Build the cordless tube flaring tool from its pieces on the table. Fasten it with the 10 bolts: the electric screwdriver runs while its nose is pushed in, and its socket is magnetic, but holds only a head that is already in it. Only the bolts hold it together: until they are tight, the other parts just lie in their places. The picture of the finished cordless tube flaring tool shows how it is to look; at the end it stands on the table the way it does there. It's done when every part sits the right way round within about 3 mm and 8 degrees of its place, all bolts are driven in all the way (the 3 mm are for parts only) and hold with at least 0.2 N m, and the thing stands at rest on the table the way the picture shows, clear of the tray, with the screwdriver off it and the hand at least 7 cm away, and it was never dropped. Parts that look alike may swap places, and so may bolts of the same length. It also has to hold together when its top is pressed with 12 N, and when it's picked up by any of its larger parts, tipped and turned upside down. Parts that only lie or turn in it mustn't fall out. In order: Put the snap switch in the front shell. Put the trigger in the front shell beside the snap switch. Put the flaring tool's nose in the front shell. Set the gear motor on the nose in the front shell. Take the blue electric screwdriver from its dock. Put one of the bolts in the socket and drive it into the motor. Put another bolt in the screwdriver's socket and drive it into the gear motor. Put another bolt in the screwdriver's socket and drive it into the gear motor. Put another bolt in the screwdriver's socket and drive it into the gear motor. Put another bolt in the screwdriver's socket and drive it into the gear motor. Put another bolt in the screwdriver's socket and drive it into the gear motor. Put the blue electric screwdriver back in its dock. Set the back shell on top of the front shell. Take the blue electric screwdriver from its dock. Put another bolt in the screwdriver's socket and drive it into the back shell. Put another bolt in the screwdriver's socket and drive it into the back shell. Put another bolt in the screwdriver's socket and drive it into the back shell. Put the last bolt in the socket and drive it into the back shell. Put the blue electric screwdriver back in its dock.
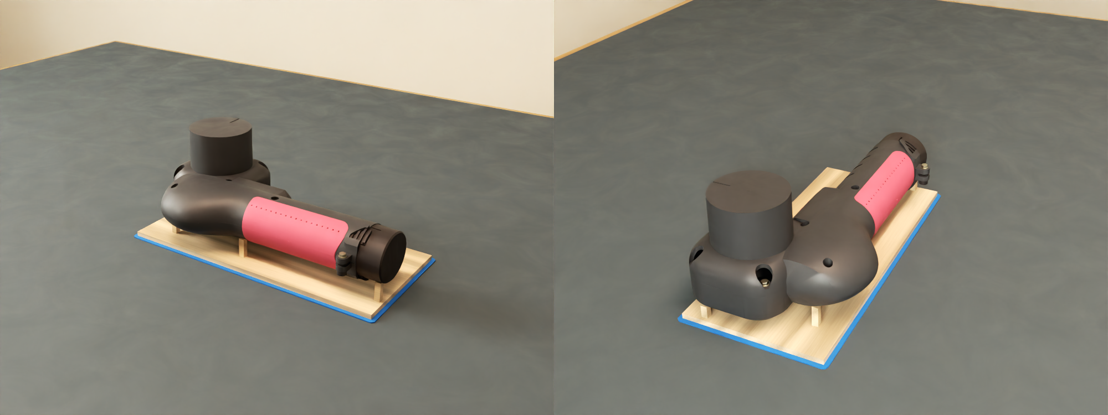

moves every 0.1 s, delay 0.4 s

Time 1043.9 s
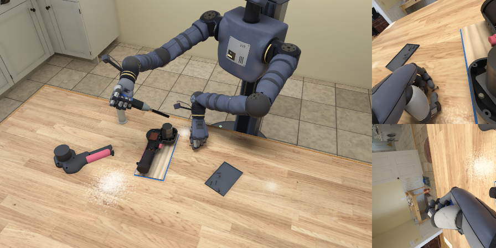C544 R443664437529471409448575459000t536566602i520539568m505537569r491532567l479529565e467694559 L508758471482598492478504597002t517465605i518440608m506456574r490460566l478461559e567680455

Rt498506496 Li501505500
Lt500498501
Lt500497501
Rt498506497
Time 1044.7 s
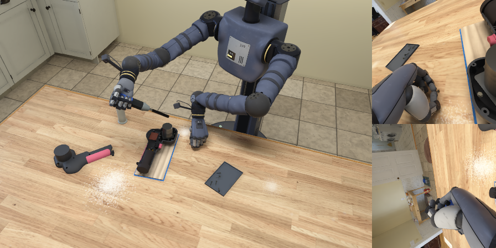C544 R443664437529471409448575459000t535566601i520539568m505537569r491532567l479529565e467694559 L507758472482598492478504597000t517463606i520449608m506456574r490460566l478461559e567680455

L501485500t500497498m500500497
L501486501t500496498i500505497m500500497r500499498l500500498
L500489502t500495498r500499498l500499498
L500493501t501494497i501506496m500500498r500499498
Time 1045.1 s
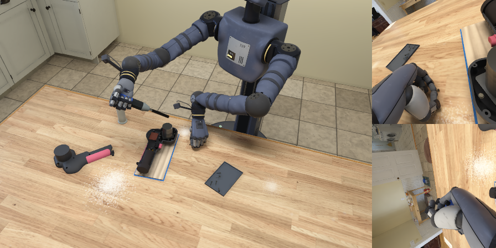C544 R443664437529471409448575459000t535565602i520539568m505537569r491532567l479529565e467694559 L508757471482598492477504597000t518462606i519449608m506456574r490460566l479461559e567680455

Lt501493497m500500498r500500498l500499498
Lt501493496i502507495r500500498
Lt500492496i500508495m500500498
Ll500500499
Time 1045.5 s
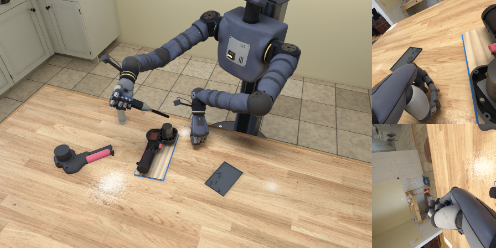C544 R443664437529471409448575459000t535565602i520539568m505537569r491532567l479529565e467694559 L508752471482598492477504597000t517462606i519450608m506456570r490459563l479460556e568677454

Lt501491495i502509494r500499499
Lt501490494i502510493m500500499r500499498l500500499
hold
Lt501489494m500499498
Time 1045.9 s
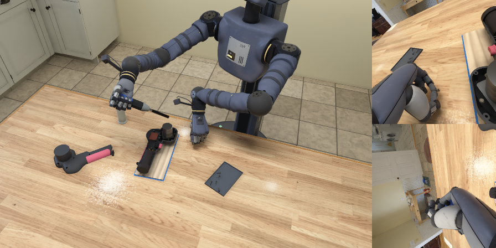C544 R443664437529471409448575459000t535565602i520539568m505537569r491532567l479529565e467694559 L508751471482598492477504597000t517462606i519449608m506456567r490459560l479459554e568677454

L500496499501501502500t502488493i503511492r500500499l500499499
L500490496502503505500i503512492
L501481492504504509500t502487492i503512491m500500499r500499498l500499499e524486487
L503473489507505512500i503513491m500500499l500500499
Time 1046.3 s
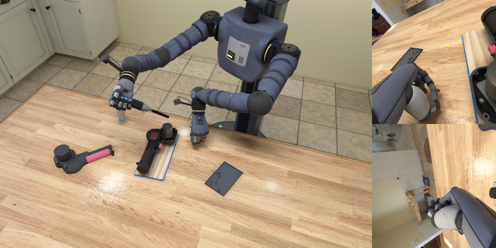C544 R443664437529471409448575459000t535565602i520539568m505537569r491532567l479529565e467694559 L508751471482598492477504597000t517462606i519450608m506456566r490458559l479459553e568677454

Rm499507484 L504466486509507516500t502486491i503513490m500500498
Rt499507495 L504460483511509519500l500500499
L504458482511510520500e567488487
L503459483511509520500r499500499
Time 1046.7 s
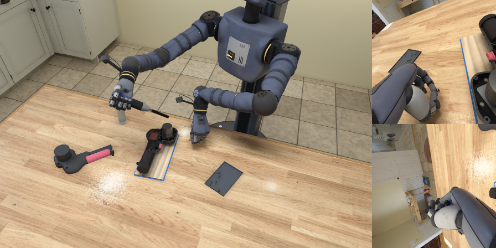C544 R443664437529471409448575459000t535565602i520539568m505537569r491532567l479529565e467694559 L507745469472596498482497598000t517462606i519450608m506455565r490457557l478458552e578672449

L502465486510508517500
Rt498506496 L501471489507507514500
R500499501 L501479493505505511500e527498501
L501486496504503508500
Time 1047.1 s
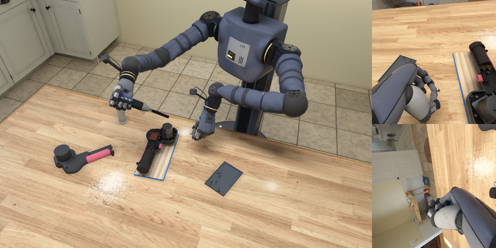C544 R443665437529471409448575459000t536565602i520539568m505537569r491532567l479529565e467694558 L508728462448583517499479598000t517462606i519450608m506455563r490457557l478458551e606668444

Rm500507484 L501492498502502504500
L500498499
L499499499500500501500
Rt498506497
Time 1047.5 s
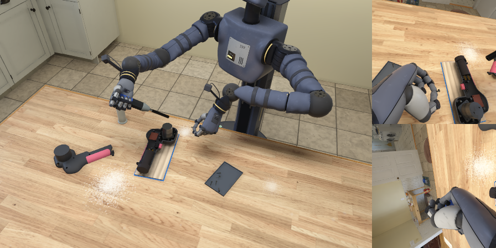C544 R443664437529471409448575459000t536566601i520539568m505537569r491532567l479529565e467693559 L508717459436571530512471595000t517462606i519450608m506455563r489457556l478458551e617667444

L501499501
hold
hold
hold
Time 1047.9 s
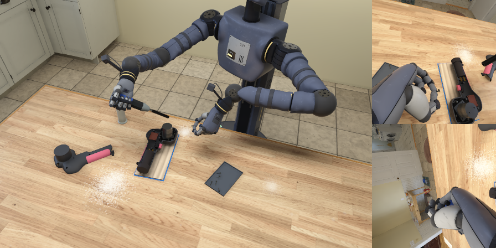C544 R443665437529471409448575459000t536566601i520539568m505537569r491532567l479529565e467693559 L508715458433567532515469594000t517462606i519450608m506455563r489457556l478458551e620667444

hold
hold
hold
hold
hold
Rm500507484
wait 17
Rm501507484
Rr500508479
Rt499506495
hold
hold
hold
Rt498506497m500507485
hold
hold
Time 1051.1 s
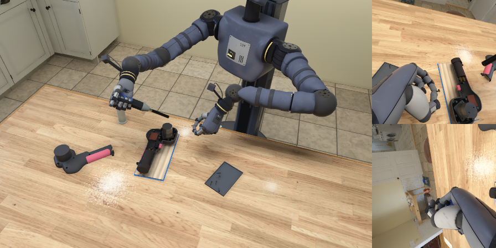C544 R443664437529471409448575459000t536565602i520539568m505537569r491532567l479529565e467693559 L508714458433567532514469594000t517462606i519450608m506455563r489457556l478458551e620667444

Rt498506497r499507479
Rm499507484
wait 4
R501499501
R506501502501500500500
R512504503501501501500
R520508506502503501500
R526513508502503501500 Lt501486491
R529514508502503501500m500507484
R528513506502504501500
R524510504502503501500
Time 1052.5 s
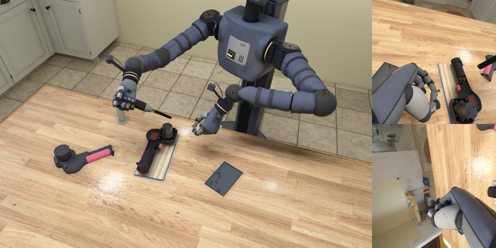C544 R448667438528472408447575461000t536565602i520539568m505537569r491532567l479529565e467697561 L508715458433567532514469594000t517462606i519450608m506455563r489457556l478458551e620667444

R518509502
R513508501
R510506500
R506503500
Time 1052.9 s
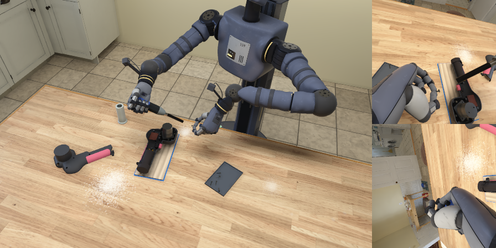C544 R459673441524475406443574466000t536565602i520539568m505537569r491532567l479529565e470706563 L508714458433567532514469594000t517461606i519450608m506455563r489457556l478458551e620667444

hold
hold
hold
hold
